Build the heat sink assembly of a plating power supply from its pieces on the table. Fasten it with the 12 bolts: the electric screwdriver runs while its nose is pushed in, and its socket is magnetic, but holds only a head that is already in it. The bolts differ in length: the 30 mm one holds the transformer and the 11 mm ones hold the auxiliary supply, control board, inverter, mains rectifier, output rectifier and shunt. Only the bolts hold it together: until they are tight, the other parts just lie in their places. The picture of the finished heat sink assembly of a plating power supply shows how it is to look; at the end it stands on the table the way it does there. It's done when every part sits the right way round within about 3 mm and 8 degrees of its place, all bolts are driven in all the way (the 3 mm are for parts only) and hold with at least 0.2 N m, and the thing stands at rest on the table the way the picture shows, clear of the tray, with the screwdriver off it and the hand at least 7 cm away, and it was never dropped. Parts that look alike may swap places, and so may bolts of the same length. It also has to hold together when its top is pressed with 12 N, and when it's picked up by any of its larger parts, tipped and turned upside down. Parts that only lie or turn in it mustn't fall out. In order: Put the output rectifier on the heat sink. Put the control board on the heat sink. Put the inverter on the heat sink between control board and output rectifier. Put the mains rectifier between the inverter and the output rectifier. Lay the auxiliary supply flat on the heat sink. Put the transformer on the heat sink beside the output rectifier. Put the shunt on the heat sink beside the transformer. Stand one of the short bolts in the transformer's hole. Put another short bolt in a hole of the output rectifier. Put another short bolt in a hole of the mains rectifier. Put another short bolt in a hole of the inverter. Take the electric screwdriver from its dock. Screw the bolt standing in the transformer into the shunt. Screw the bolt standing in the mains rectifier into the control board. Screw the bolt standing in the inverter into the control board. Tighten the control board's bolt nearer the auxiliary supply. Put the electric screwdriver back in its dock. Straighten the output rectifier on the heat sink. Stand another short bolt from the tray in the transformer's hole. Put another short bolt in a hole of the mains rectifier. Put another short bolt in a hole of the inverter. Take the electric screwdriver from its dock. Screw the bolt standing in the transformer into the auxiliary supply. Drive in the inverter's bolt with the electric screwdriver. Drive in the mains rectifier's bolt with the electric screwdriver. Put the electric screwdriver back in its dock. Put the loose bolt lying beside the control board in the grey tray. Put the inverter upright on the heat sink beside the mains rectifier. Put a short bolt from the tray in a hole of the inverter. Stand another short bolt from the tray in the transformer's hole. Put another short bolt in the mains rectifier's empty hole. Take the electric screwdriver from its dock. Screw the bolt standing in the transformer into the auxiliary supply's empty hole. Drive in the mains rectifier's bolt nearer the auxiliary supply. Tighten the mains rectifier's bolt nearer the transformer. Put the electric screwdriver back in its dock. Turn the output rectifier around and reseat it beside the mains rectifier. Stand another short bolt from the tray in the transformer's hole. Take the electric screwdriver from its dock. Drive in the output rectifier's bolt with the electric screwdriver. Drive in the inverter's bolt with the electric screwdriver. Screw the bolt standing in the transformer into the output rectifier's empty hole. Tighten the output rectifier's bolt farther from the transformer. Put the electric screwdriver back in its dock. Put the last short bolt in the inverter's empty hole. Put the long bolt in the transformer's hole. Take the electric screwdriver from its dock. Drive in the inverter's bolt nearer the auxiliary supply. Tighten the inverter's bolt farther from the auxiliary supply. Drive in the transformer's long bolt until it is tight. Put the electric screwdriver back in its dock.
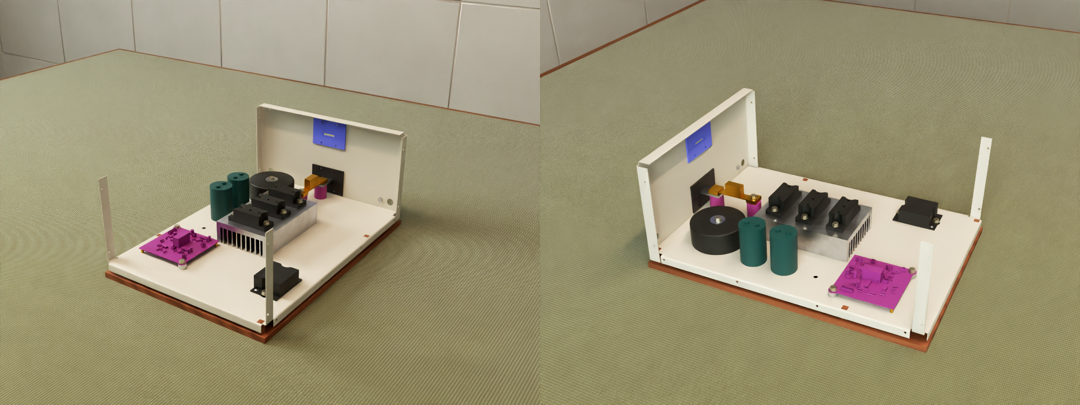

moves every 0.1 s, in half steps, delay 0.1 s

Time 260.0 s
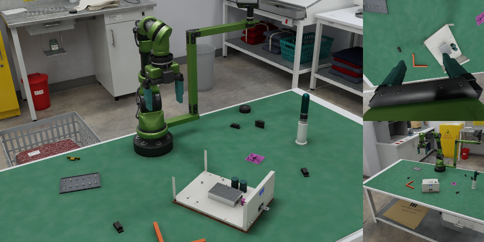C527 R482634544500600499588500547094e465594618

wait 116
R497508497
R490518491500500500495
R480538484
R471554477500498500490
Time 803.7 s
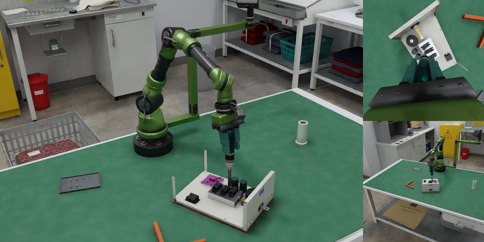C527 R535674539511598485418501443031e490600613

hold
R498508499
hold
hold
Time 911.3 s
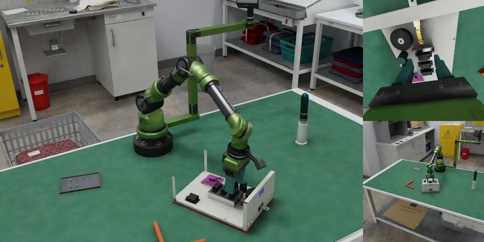C527 R537706532492599508443502418053e503620590

R500500500500500500497
hold
hold
hold
hold
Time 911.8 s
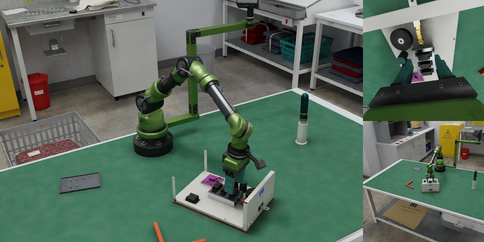C527 R537706532492599508443502418051e503620590

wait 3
R500500500500500500504
hold
hold
R500500500500500500497
hold
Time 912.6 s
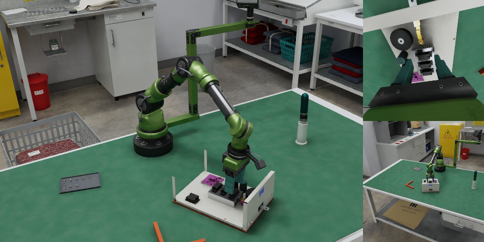C527 R537706532492599508443502418055e503620590

hold
hold
R500500500500500500509
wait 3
R500500500500500500497
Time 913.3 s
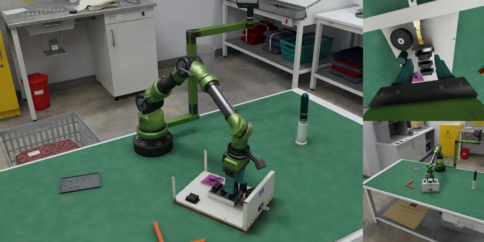C527 R537706532492599508443502418054e503620590

hold
hold
R500500500500500500509
hold
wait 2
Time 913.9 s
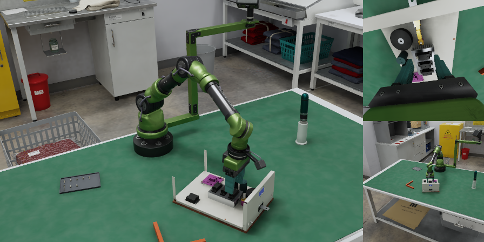C527 R537706532492599508443502418053e503620590

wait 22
R498500501501500498500
R492500506501496496500
R479498513504490493500
R466498523507484490500
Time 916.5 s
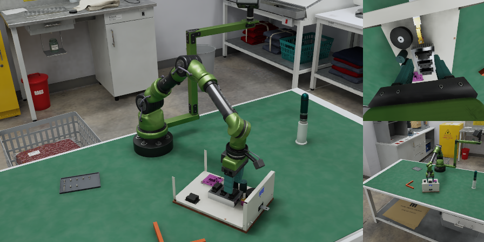C527 R536706533494599508445503417053e502619590

R453496530508478486495
R447496536512474483500
R443494537513472483495
R441494537513472483500
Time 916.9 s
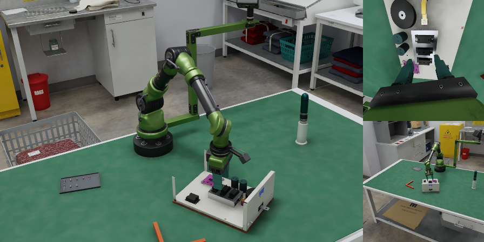C527 R525705539503599515461515409053e494612592

R440494534512472483495
R440494534512470483500
R442494535514470481495
R440492534514472481500
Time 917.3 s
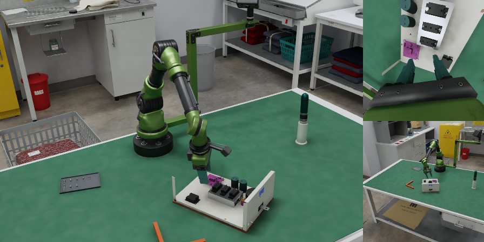C527 R513703547512596525484526405043e483606593

R438492533513472483495
R436492533513470483500
R434492530512470483500
R431494527512472483500
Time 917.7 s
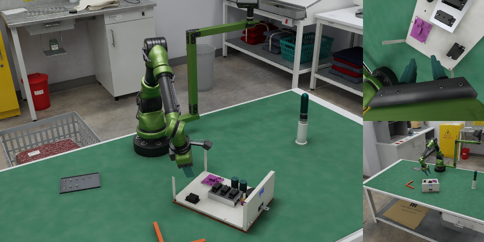C527 R499701554518591537508536407038e475604594

R425494526512472483494
R416494523513472483500
R408494520513474485500
R403496517511474484500
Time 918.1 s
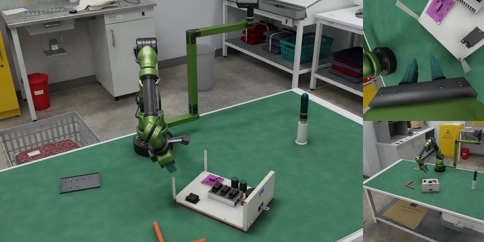C527 R482700559521585548531541414032e467603593

R404498515511474484496
R409500512511474484500
R416500510512472483500
R426500509512472483500
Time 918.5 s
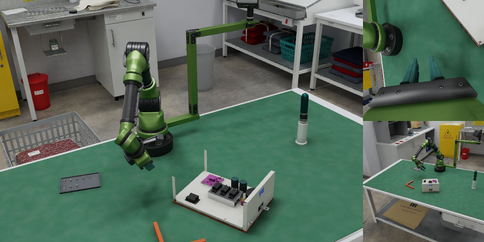C527 R462700563520578559552542425028e460605589

R434500510513472483496
R438500511513470483500
R440500511512470483500
R440500513512470483500
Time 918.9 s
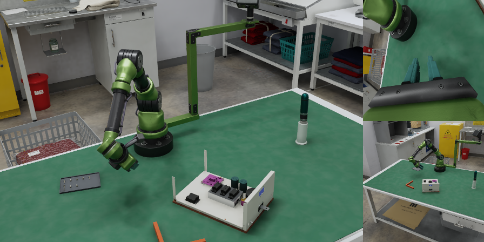C527 R447700565517570570571540443024e453610583

R437502515512470483500e468522482
R438504513512472483500
R440506513512472481500
R442508514512470481500
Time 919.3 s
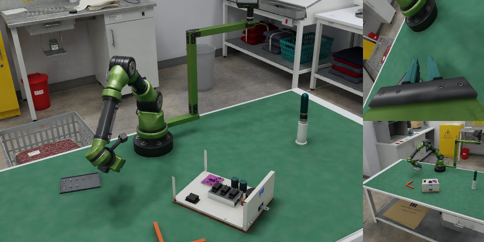C527 R434700568510562578586533462024e447614580

R442510514512470483500
R441512516513472483500
R439514515513472483500
R439516515512470483500
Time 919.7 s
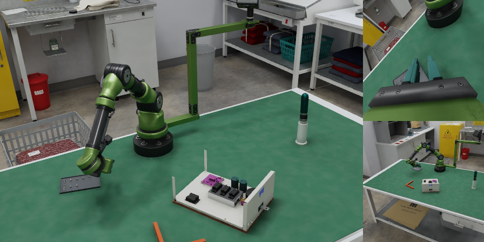C527 R421702571501553585596523485024e443619576

R439520515512470483500
R438526511512472483500
R439530509512472483500
R443530508511474484500
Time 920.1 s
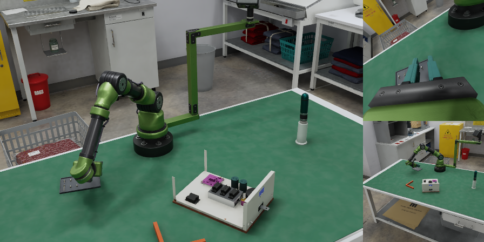C527 R408707573489547588599510507024e439625573

R452530506508478486500
R467532505505484491500
R480530504504490495500
R491524502
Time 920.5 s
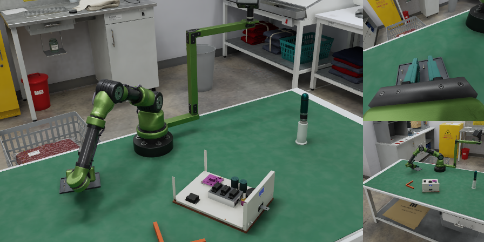C527 R399714575480543588598501522024e436631570

R498514501
hold
R502502501
hold
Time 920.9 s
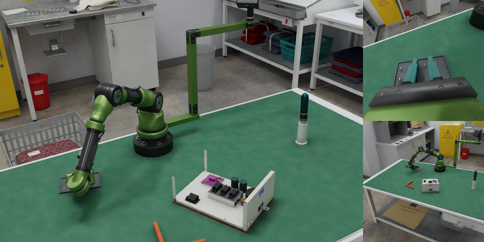C527 R398717575479542588597500523024e435634569

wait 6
R500500500500500500495
hold
hold
hold
R500500500500500500495
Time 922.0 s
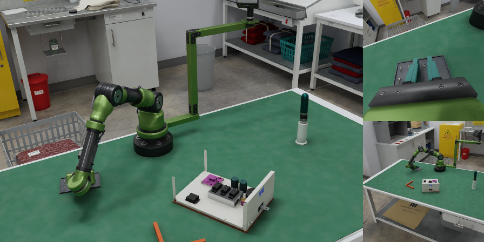C527 R398717575479542588597500523019e435634569

R500500500500500500495
R500500500500500500495
R500500500500500500495
hold
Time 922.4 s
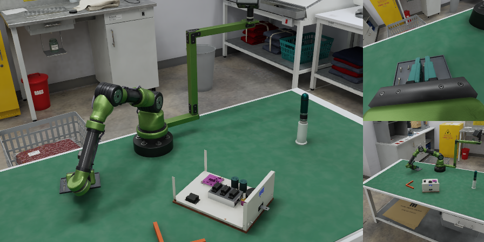C527 R398717575479542588597500523008e435634569

R498504501
R497510503
R497512503498502499500
R497510503
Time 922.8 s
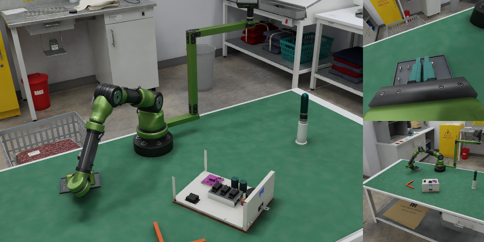C527 R398718575480543588597500522008e435634568

R498506501
hold
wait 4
R500502500
hold
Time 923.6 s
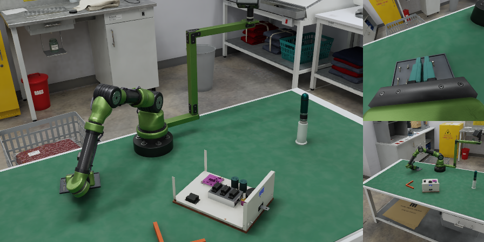C527 R398719576480543588598500522008e434635568

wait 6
R499500502
hold
hold
hold
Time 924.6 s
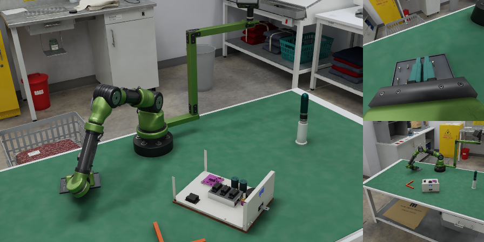C527 R398719576480543588598500522008e434635568

hold
hold
R502500501500500500497
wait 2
R500500500500500500508
R500500500500500500497
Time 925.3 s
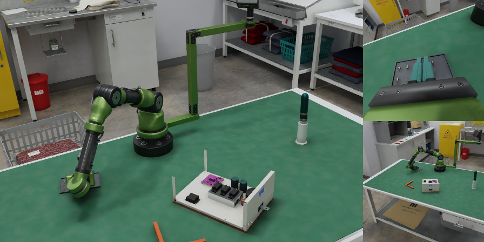C527 R398719576480543588598500522005e434635568

hold
hold
R500500500500500500508
hold
hold
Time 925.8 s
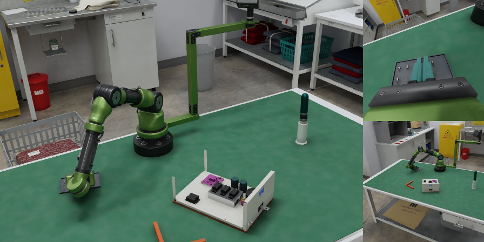C527 R398719576480543588598500522005e434635568

hold
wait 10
R498498499500500500506
R498494499
R500488500
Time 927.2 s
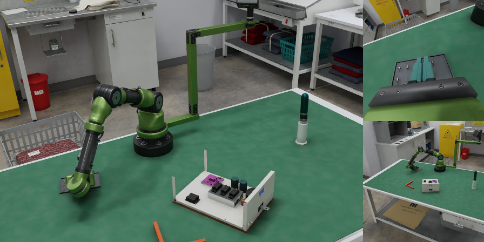C527 R398719576480543588598500522006e434635568

R502480501
R505476497e501482511
R516474488495498496500
R532472478490496493500
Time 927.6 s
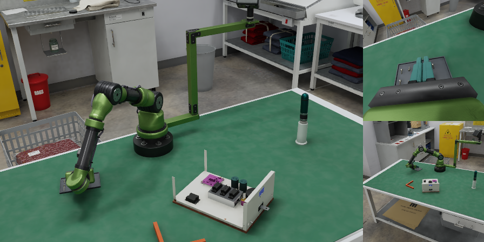C527 R398715576480544588598500522005e434632570

R553466468484492489500
R568462460481490486500
R576460454479488485500
R581464453477488485500
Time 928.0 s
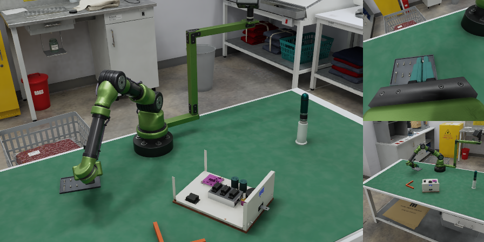C527 R408708569479554581596496528005e439623574

R587470453476488482500
R589476454474488482500
R592482457474488482500
R596488464474488482500
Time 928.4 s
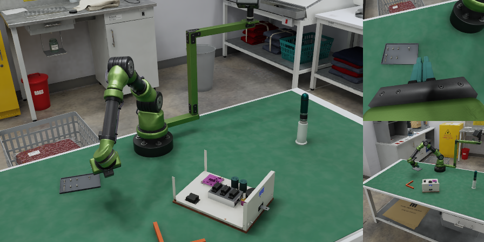C527 R427702559480570568592490538005e447614581

R598496471474486482500
R602500474472486481500e517476528
R604504479474488484500
R605504486477490485500
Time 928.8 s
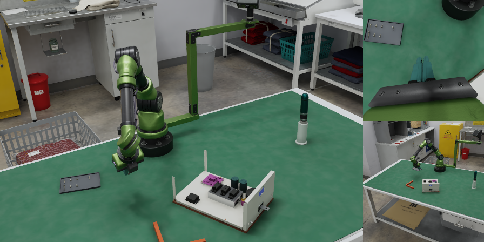C527 R448700552484584551586487549005e452608586

R607502492481490486500
R607502499483492487500
R605502504484492489500
R605500504484494489500
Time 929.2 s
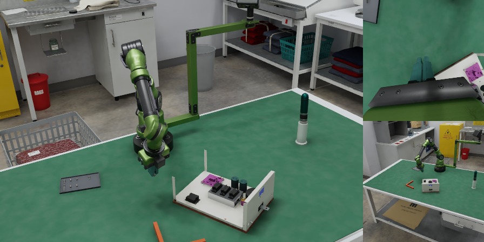C527 R471701551489592537581487558005e457605590

R604500502484492489500
R604502496484492489500
R604508487481490488500
R604510481479490485500
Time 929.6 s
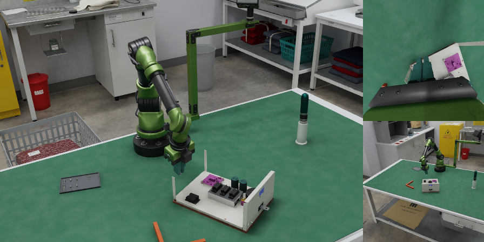C527 R493701551494597525576488564005e463604592

R603506477478488483500e521510487
R602504472476488482500
R605506471475488484500
R604508473475488484500
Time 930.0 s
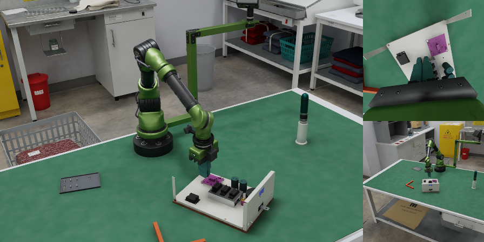C527 R515703546504599510569491571005e468606589

R605508471475488484500
R601508470476488482500
R594510472477490485500
R578514476481492488500
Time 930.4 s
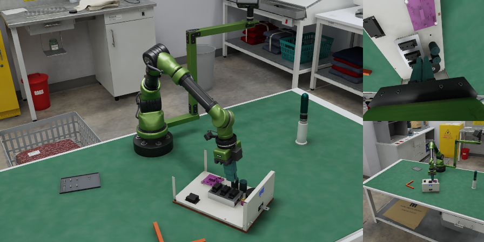C527 R538705540515599493562496578005e477609586

R555522483488494492500
R530524490493496496500
R512522493497498497500
R501516496
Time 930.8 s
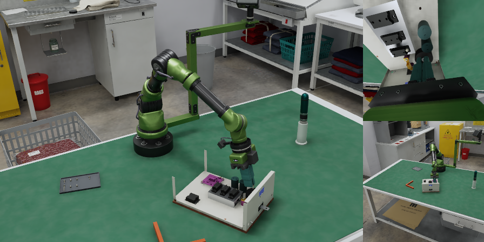C527 R551708537522596485558500581005e483614583

hold
R498502499
hold
hold
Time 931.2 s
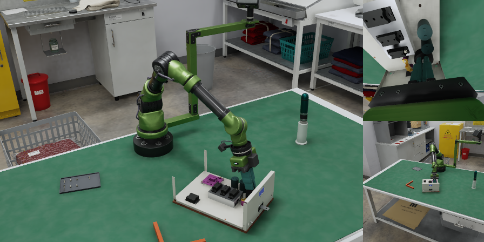C527 R551711536522596484558500582005e484615582

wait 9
R500502500
hold
R500502500
R500502500
hold
hold
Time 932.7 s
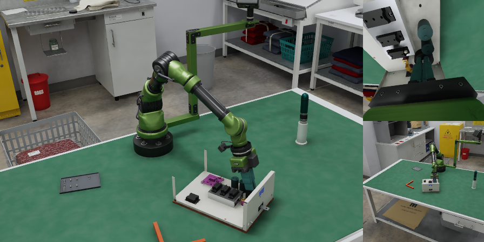C527 R551711536522596484558500582005e484615582

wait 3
R499502502
R499504502
R500506500
R500506500
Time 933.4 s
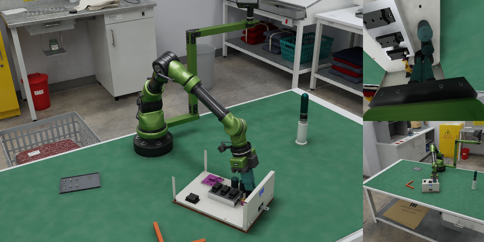C527 R551712536522596484558500582005e484615582

R502504501
R502504501
R500504500
hold
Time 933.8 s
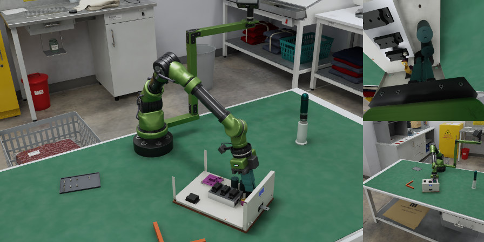C527 R551713536522596484558500582005e484615582

hold
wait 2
Re508496507
R500500500500500500509
hold
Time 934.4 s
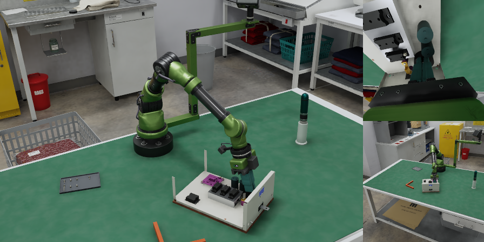C527 R551713537522596484558500582005e485615582

R501502498
hold
R500502500
hold
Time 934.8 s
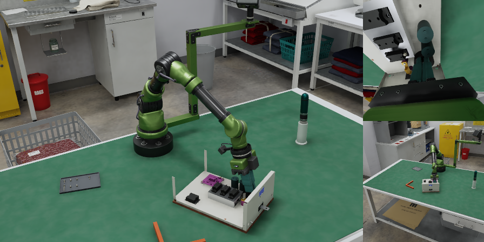C527 R551713536522596484558500582006e485615582

hold
R500502500500500500509
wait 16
R500500500500500500514
R500500500500500500508
hold
hold
hold
hold
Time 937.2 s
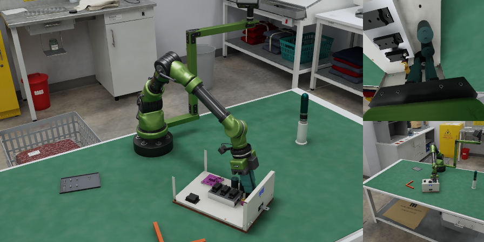C527 R551713536522596484558500582019e485615582

hold
R500494500
R499486502
R499478502
